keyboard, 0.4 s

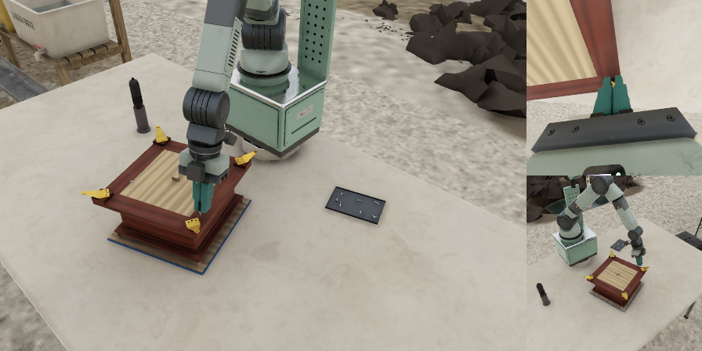R -133 640 664, -10 97 -22, 93 1 -37, 6. Camera 1583, 0 64 77, 100 0 0

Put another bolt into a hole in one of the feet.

> a10 f2 s5 k3 e1 x6
